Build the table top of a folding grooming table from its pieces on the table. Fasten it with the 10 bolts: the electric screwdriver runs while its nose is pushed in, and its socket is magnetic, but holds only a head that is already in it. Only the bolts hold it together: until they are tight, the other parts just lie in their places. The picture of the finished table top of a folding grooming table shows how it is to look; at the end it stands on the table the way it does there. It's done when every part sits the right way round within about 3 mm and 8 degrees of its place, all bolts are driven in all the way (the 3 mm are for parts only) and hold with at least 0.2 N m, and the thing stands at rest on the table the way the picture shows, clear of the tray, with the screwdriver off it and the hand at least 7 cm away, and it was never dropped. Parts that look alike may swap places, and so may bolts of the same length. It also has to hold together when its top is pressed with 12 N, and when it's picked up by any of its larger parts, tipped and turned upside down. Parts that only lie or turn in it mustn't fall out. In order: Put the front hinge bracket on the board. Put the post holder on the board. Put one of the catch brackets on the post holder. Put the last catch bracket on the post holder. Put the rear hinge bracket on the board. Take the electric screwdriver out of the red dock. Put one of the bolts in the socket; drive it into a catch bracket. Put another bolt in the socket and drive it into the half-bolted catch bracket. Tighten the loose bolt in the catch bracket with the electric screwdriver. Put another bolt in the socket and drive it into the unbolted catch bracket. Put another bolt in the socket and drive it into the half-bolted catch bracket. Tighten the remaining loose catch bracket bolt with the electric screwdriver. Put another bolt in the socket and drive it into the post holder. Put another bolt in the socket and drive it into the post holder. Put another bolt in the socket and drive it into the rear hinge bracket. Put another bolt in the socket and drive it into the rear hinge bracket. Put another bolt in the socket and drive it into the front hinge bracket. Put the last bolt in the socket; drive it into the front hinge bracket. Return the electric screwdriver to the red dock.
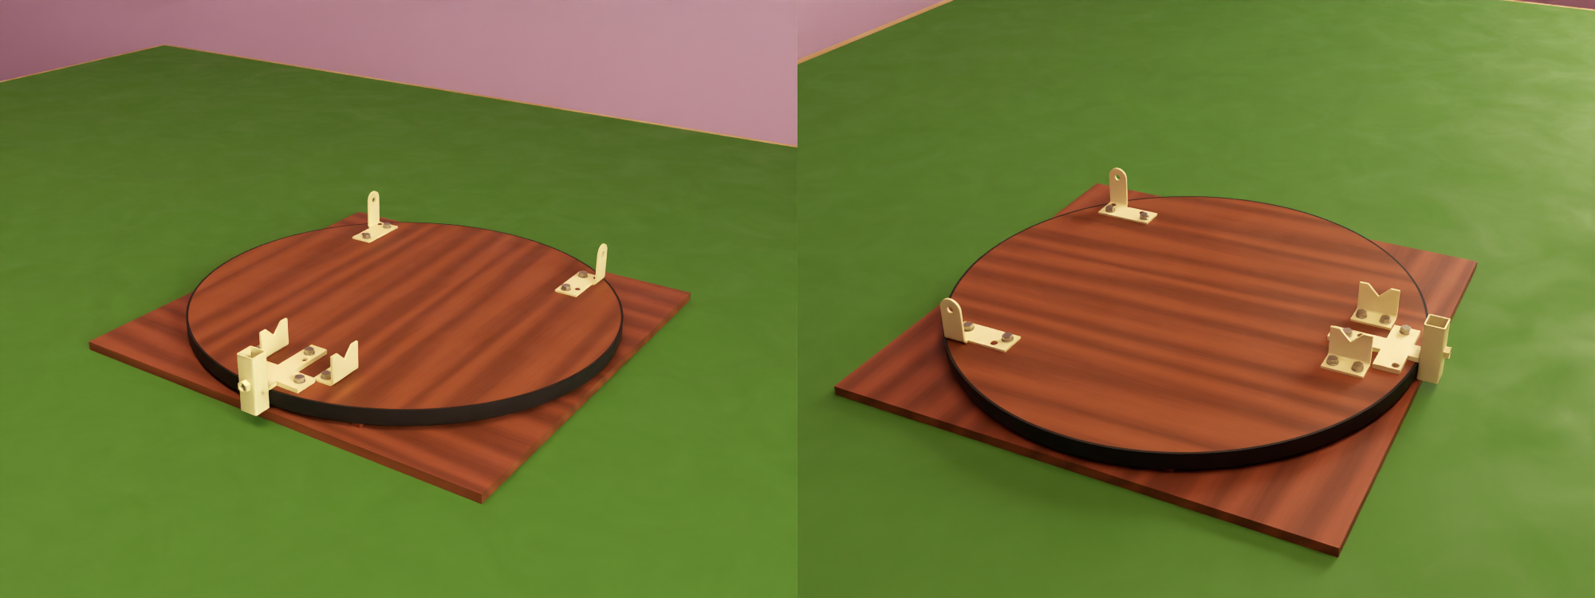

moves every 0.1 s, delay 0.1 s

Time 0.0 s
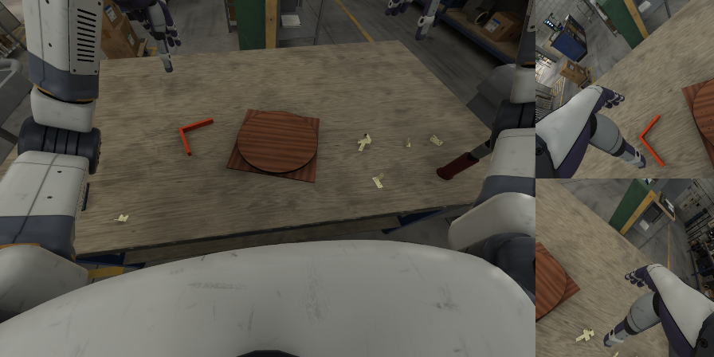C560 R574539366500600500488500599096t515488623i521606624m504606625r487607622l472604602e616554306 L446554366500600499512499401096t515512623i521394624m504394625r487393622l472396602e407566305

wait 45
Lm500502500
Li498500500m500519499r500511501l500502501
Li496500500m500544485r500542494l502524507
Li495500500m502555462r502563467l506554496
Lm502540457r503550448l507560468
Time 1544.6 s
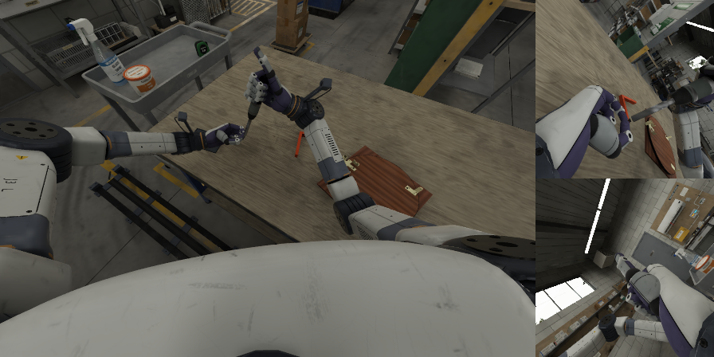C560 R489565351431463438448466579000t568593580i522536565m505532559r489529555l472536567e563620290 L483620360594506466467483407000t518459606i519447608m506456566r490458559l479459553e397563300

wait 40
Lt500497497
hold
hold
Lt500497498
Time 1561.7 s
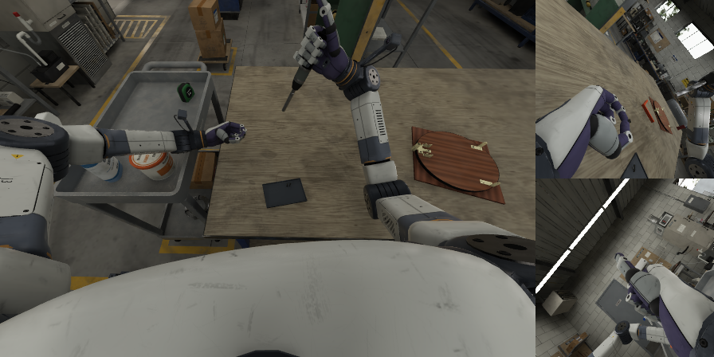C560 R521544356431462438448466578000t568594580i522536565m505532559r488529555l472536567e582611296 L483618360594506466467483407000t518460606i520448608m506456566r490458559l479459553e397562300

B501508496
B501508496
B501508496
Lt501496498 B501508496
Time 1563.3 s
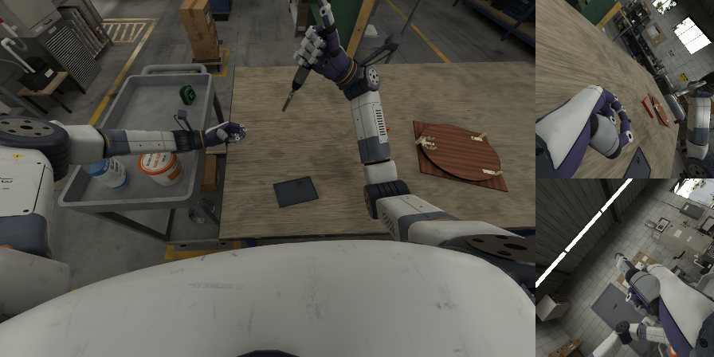C560 R521544356431462438448466578000t568594580i522536565m505532559r489529555l472536567e582611296 L483618360594506466467483407000t518460606i520448608m506456566r490458559l479459553e397562300

B501511495
B501511495
B501510495
L499501500500500501500i500502499 B501510495
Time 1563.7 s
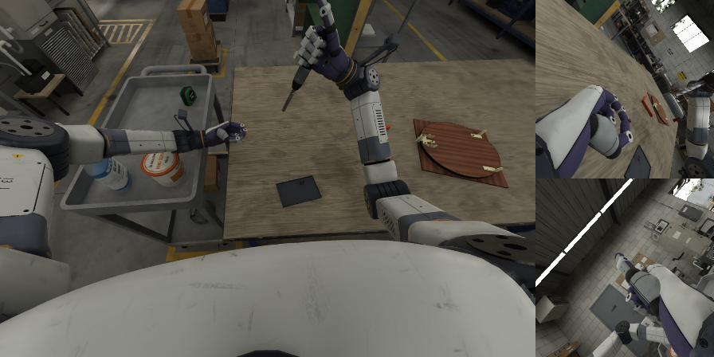C560 R521544356431462438448466578000t568594580i522536565m505532559r489529555l472536567e582611296 L484618360594505466467483407000t518460606i520448608m506456566r490458559l479459553e397562300

L499500500500500500500 B500497502
Lt501496498
hold
hold
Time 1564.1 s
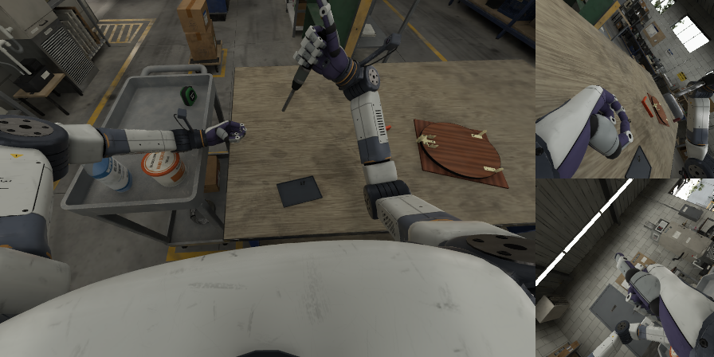C560 R521544356431462438448466578000t568594580i522536565m505532559r488529555l472536567e581611296 L483618360594506466467483407000t518460606i519448608m506456566r490458559l479459553e396562300

hold
L498500500
hold
hold
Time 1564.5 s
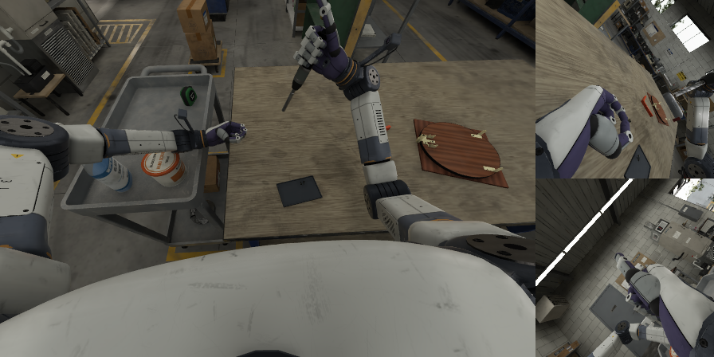C560 R521544356431462438448466578000t568594580i522536565m505532559r488529555l472536567e581611296 L484618360594506466467483407000t518460606i519448608m506456566r490458559l479459553e397562300

hold
hold
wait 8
L499500500 B499498501
L498501500 B499496502
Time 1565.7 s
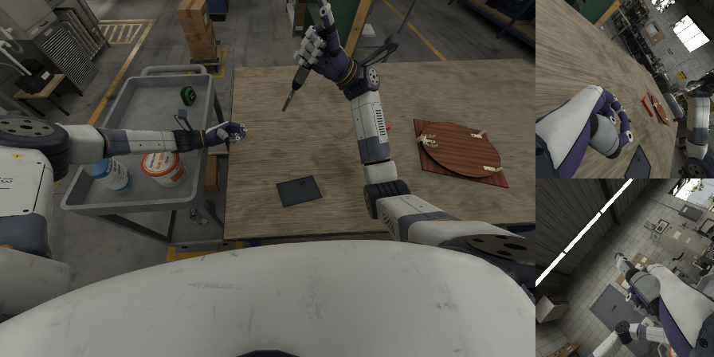C560 R521544356431462438448466578000t568594580i522536565m505532559r488529555l472536567e581611296 L484618360594506466467483407000t518460606i519448608m506456566r490458559l479459553e397562300

B500494503
B500500500
hold
hold
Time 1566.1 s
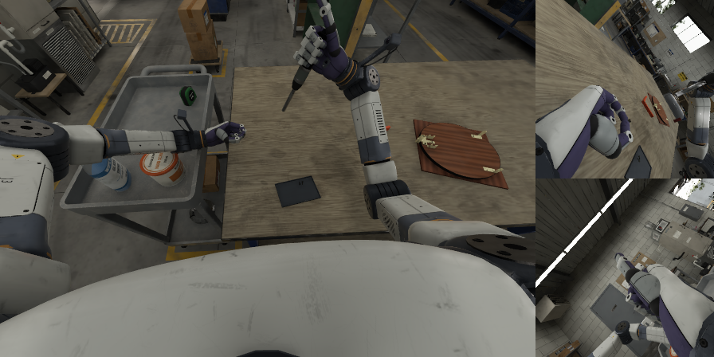C560 R521544356431462438448466578000t568594580i522536565m505532559r488529555l472536567e581611296 L483618360594506466467483407000t518460606i519448608m506456566r490458559l479459553e396562300

B500499501
hold
hold
hold
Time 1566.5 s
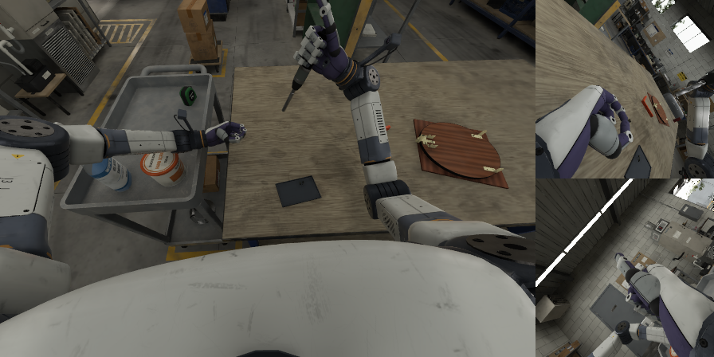C560 R521544356431462438448466578000t568594580i522536565m505532559r488529555l472536567e581611296 L483618360594506466467483407000t518460606i519448608m506456566r490458559l479459553e397562300

hold
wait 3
Lt500496498
hold
hold
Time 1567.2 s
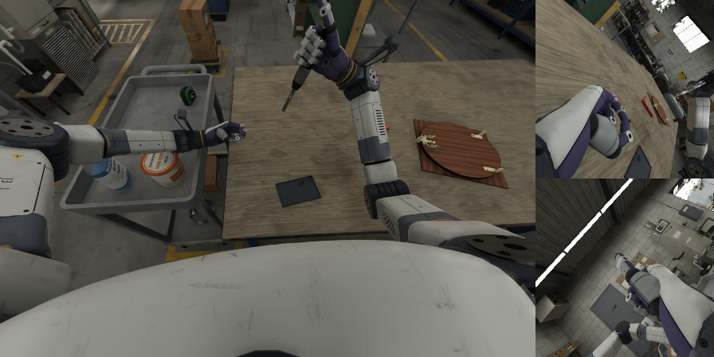C560 R521544356431462438448466578000t568594580i522536565m505532559r488529555l472536567e581611296 L483618360594506466467483407000t518460606i519448608m506456566r490458559l479459553e397562300

hold
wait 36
B500499500
B500493499
B499485498
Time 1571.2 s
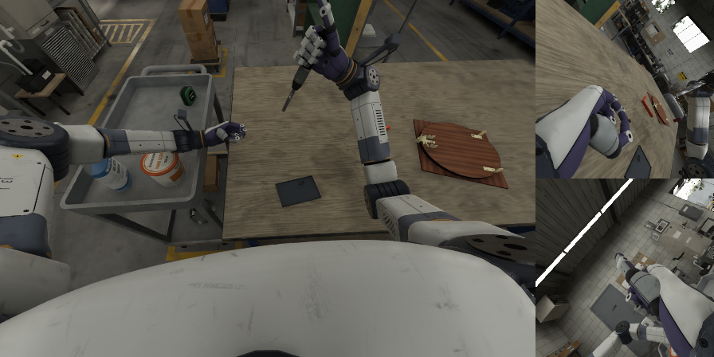C560 R521544356431462438448466578000t568594580i522536565m505532559r488529555l472536567e581611296 L483618360594505466467483407000t518460606i519448608m506456566r490458559l479459553e397562300

B498474497
B497465496
B497456496
B497449495
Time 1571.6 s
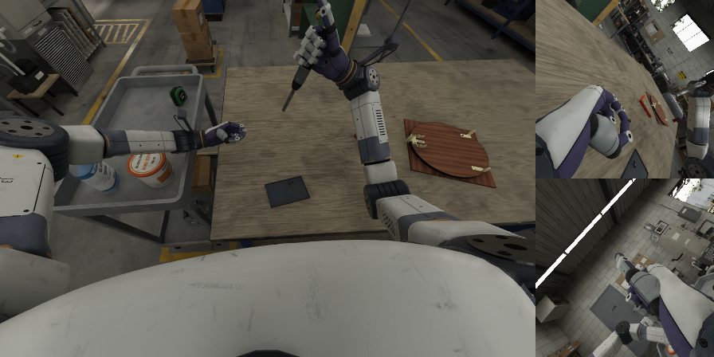C560 R521544356431462438448466578000t568594580i522536565m505532559r488529555l472536567e579611296 L483618360594505466467483407000t518460606i519448608m506456566r490458559l479459553e395562300

L501500500 B496443494
B495438494
B496434493
B497431493
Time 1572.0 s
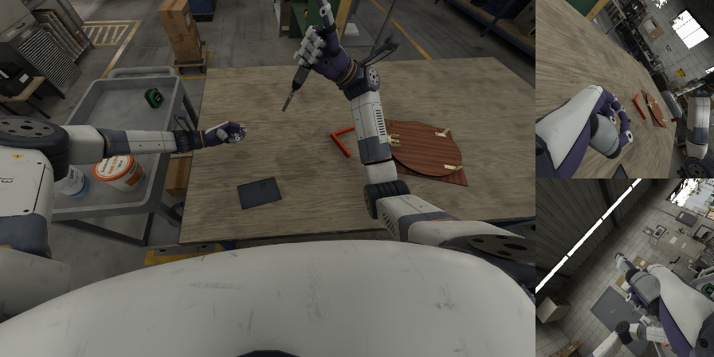C560 R521544356431462438448466578000t568594580i522536565m505532559r488529555l472536567e578611296 L484618360594505466467483407000t518460606i519448608m506456566r490458559l479459553e393562300

B497432493
B496431493
B497434493
B498436494
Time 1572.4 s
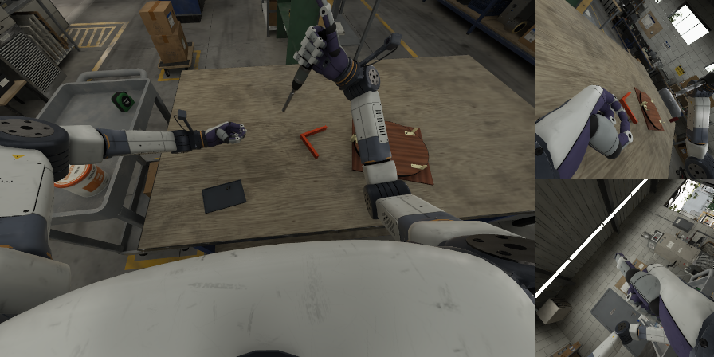C560 R521544356431462438448467578000t568594580i522536565m505532559r488529555l472536567e577611296 L483618360594505466467483407000t518460606i519448608m506456566r490458559l479459553e393562299

B498441494
B499447495
B500455495
B499464496
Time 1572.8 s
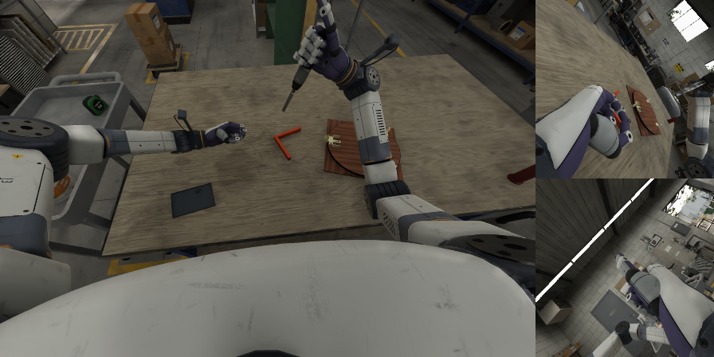C560 R521544356431462438448466578000t568594580i522536565m505532559r488529555l472536567e578611296 L483618360594506466467483407000t518460606i519448608m506456566r490458559l479459553e394562300

B499472497
B500481499
B500490499
hold
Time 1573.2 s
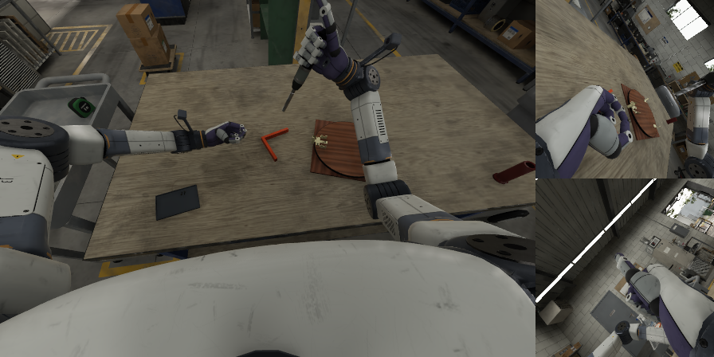C560 R521544356431462438448466578000t568594580i522536565m505532559r488529555l472536567e580611296 L483618360594506466467483407000t518460606i519448608m506456566r490458559l479459553e396562300

hold
hold
hold
hold
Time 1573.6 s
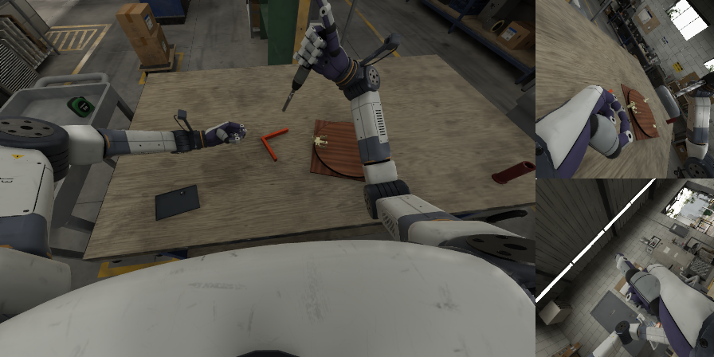C560 R521544356431462438448466578000t568594580i522536565m505532559r488529555l472536567e582611296 L483618360594505466467483407000t518460606i519448608m506456566r490458559l479459553e397562300

hold
hold
hold
hold
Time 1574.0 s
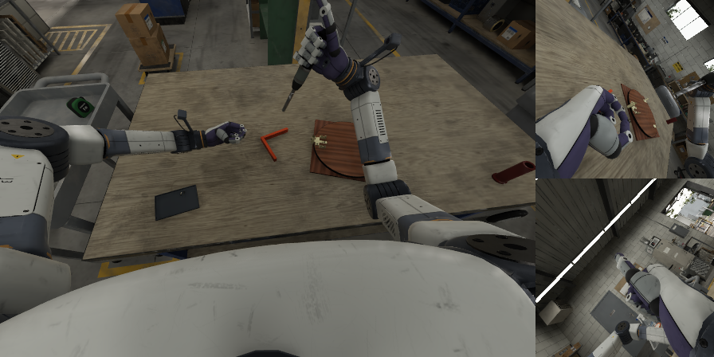C560 R521544356431462438448466578000t568594580i522536565m505532559r488529555l472536567e581611296 L483618360594505466467483407000t518460606i519448608m506456566r490458559l479459553e397562300

hold
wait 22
Lt501496498
hold
hold
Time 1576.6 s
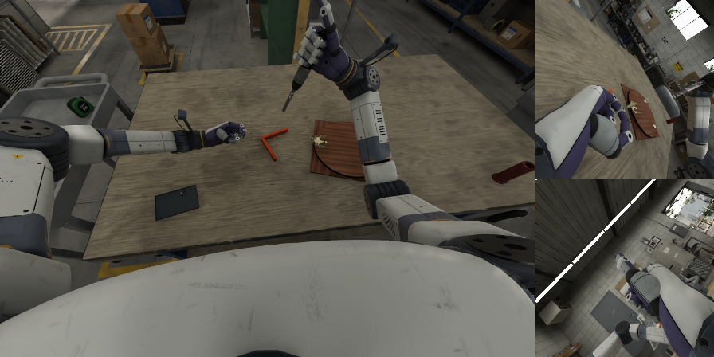C560 R521544356431462438448466578000t568594580i522536565m505532559r488529555l472536567e581611296 L483618360594505466467483407000t518460606i519448608m506456566r490458559l479459553e397562300

hold
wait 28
R497499499
R487499498
R476499496
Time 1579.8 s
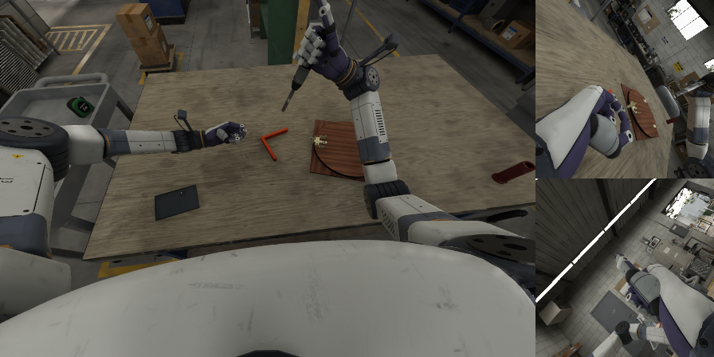C560 R520544356431462438448466578000t568594580i522536565m505532559r488529555l472536567e581611296 L483618360594506466467483407000t518460606i519448608m506456566r490458559l479459553e397562300

R465499495
R461500495
R462500495
R468500496
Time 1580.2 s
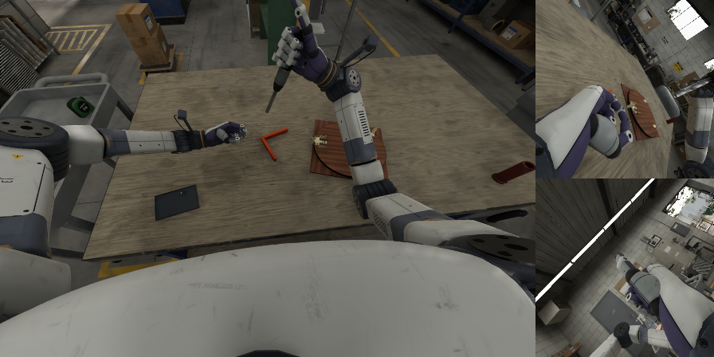C560 R506544354431462438448466578000t568594580i522536565m505532559r488529555l472536567e575612297 L483618360594505466467483407000t518460606i519448608m506456566r490458559l479459553e397562300

R474500496
R481499496
R490499498
hold
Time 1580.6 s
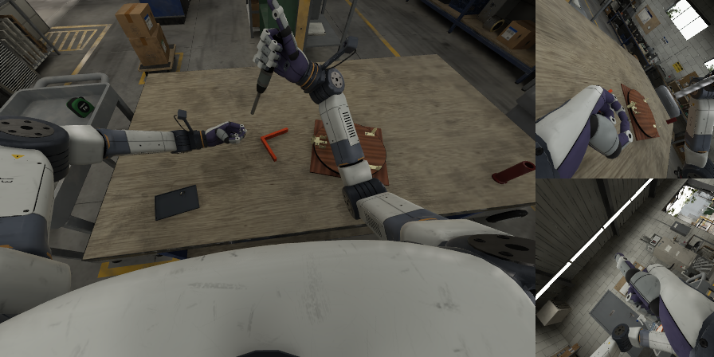C560 R496544353431462438448466578000t568594580i522536565m505532559r488529555l472536567e569613298 L483618360594505466467483407000t518460606i519448608m506456566r490458559l479459553e397562300

hold
hold
hold
hold
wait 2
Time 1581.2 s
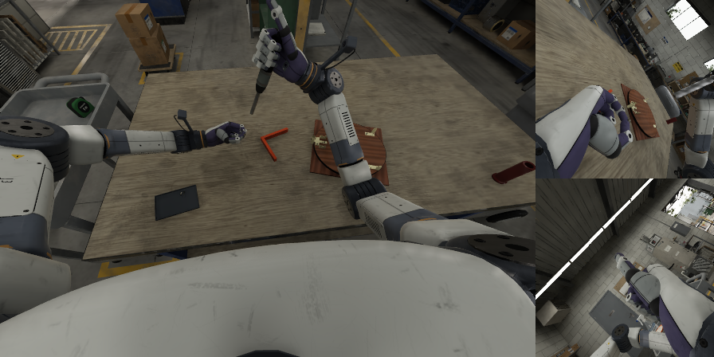C560 R496544353431462438448466578000t568594580i522536565m505532559r488529555l472536567e568613298 L483618360594505466467483407000t518460606i519448608m506456566r490458559l479459553e397562300

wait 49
Lt500496497
hold
hold
hold
hold
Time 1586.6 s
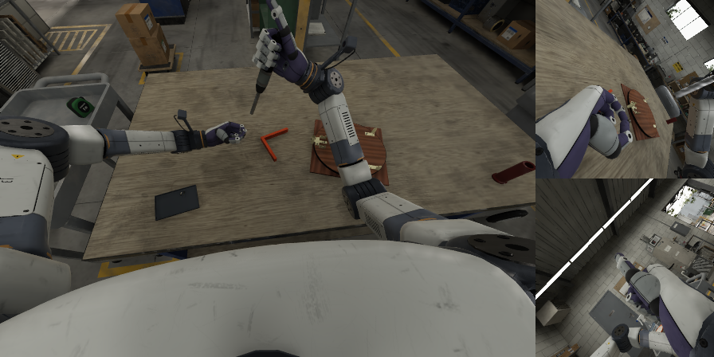C560 R496544353431462438448466578000t568594580i522536565m505532559r488529555l472536567e568613298 L483618360594505466467483407000t518460606i519448608m506456566r490458559l479459553e397562300

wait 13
Lt501496498
hold
hold
R498503499500502500500 L500500499499498498500
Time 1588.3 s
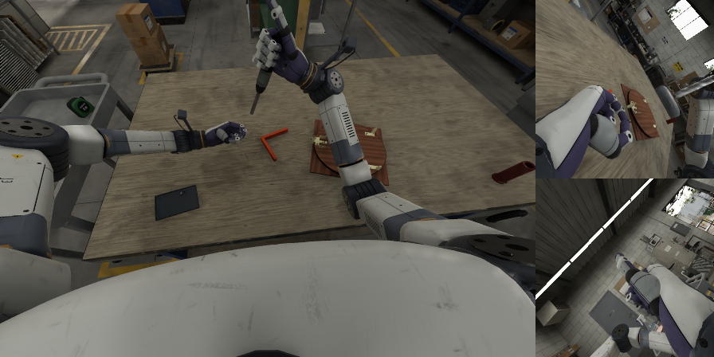C560 R496544353431462438448466578000t568594580i522536565m505532559r488529555l472536567e568613298 L483618360594505466467483407000t518460606i519448608m506456566r490458559l479459553e397562300

R494511499499505500500 L500501499498493495500
R491520499497508500500e502513483 L500502498497490492500
R490524498497510499500 L500501498496489491500
R491525498497510499500 L501501498496490492500
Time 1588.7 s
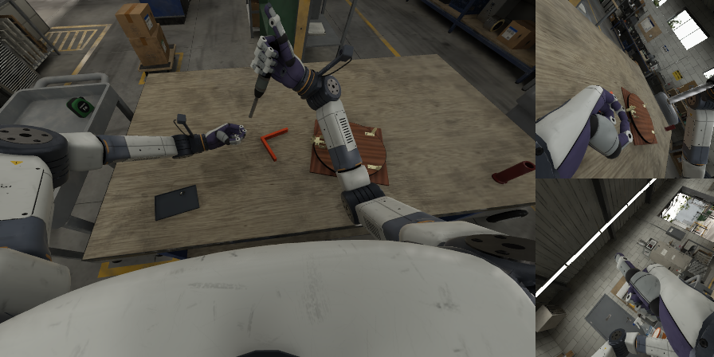C560 R494548353428461443453468582000t568594580i522536565m505532559r488529555l472536567e568616294 L484618360596499473473483405000t518460606i519448608m506456566r490458559l479459553e394566297

R492522500497509500500 L501500498497492493500
R492518500497508500500e502508485 L501501499498494495500
R493513500498506499500
R496509499499504499500e507502495
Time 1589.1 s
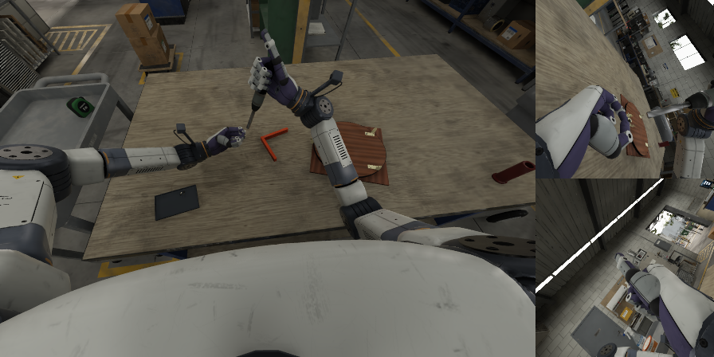C560 R490558354421459455464472589000t568594580i522535565m505532559r488529555l472536567e568621286 L484618360598488485483480403000t518460606i519448608m506456566r490458559l479459553e392572293

R498504499
hold
hold
hold
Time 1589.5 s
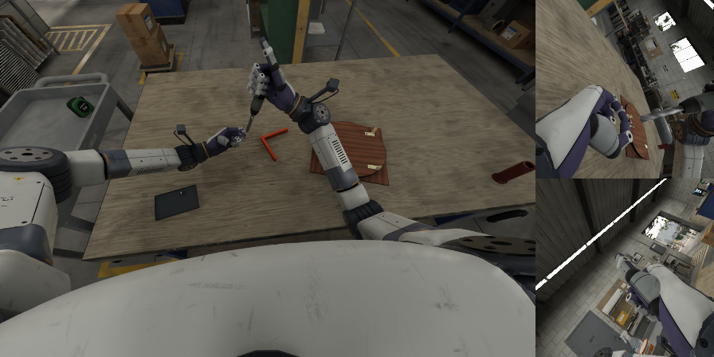C560 R489560354419459459467474591000t568594580i522535565m505532559r488529555l472536567e569622285 L484618360598488486483480403000t518460606i519448608m506456566r490458559l479459553e392572293

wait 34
L500499499501499500500
L502498498501498500500
L503496497501498500500
L503495498501498500500
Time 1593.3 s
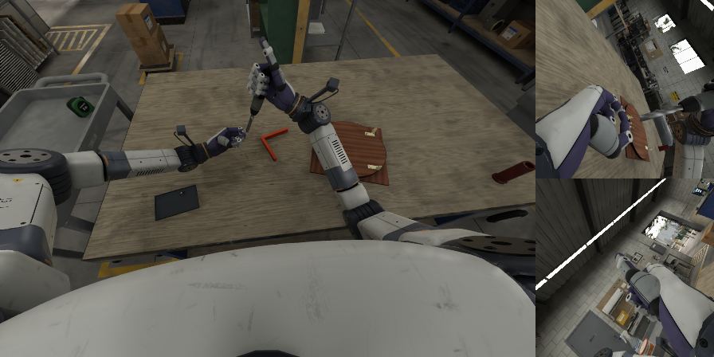C560 R489560354419459458467474591000t568594580i522535565m505532559r488529555l472536567e569622285 L484618359598488487485481403000t518460606i519448608m506456566r490458559l479459553e391573292

L503495499501497500500
L502496500501497500500
L502496499501497500500
L501497500501497500500
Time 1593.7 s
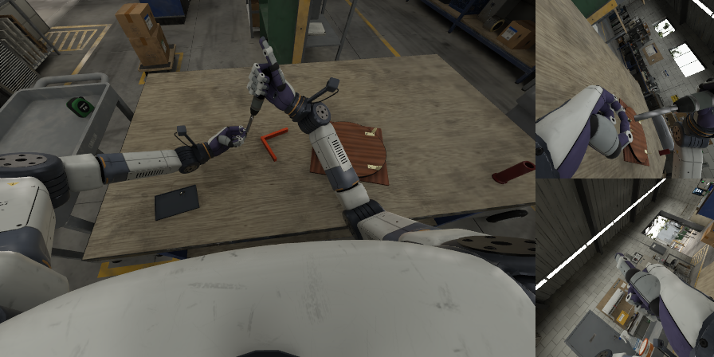C560 R489560354419459458467474591000t568594580i522535565m505532559r488529555l472536567e569622285 L485616359599488490488482402000t518460606i519448608m506456566r490458559l479459553e390574291

L501497500501497500500
L500499500501497500500
L499499499501497500500
hold
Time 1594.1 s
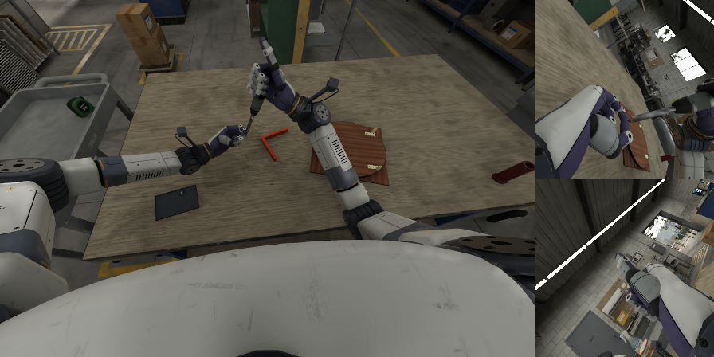C560 R489560354419459458467474591000t568594580i522535565m505532559r488529555l472536567e569622285 L486615359599488494492484402000t518460606i519448608m506456566r490458559l479459553e389575289

L500499500
hold
hold
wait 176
R501500498502496500500 L499500500501504503500
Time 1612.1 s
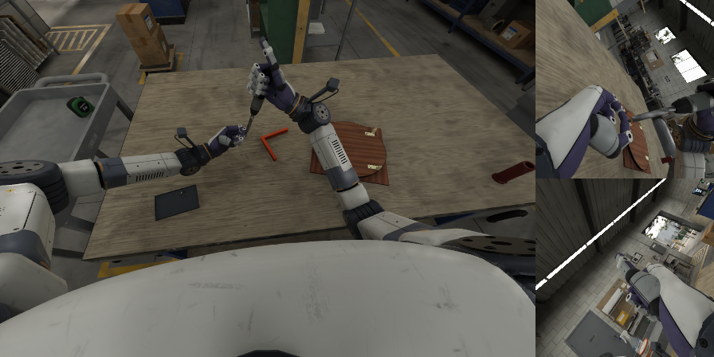C560 R489560354419459458467474591000t568594580i522535565m505532559r488529555l472536567e569622285 L486615359599488496494484401000t518460606i519448608m506456566r490458559l479459553e388576288

R502500497504491500500 L499501501502508506500
R503500496505488501500 L498501502502510508500
R504500496505488501500 L498502501502510508500
R503500496504489500500 L498501501502509507500
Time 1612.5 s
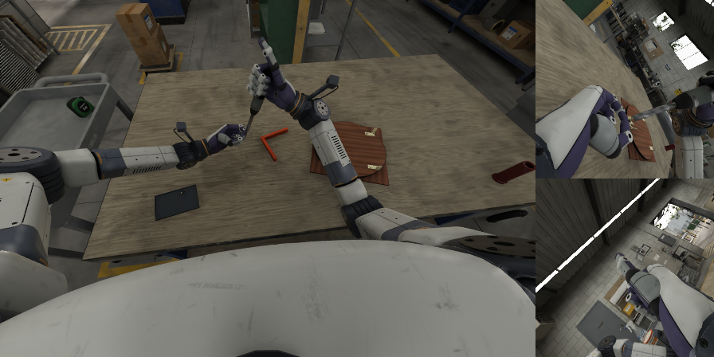C560 R490560352425460447457469585000t568594580i522535565m505532559r488529555l472536567e568621287 L485616359599497485485485402000t518460606i519448608m506456566r490458559l479459553e389571292

R502499496504491500500 L499500500502507506500
L499500500501504504500
L499500500500502501500
hold
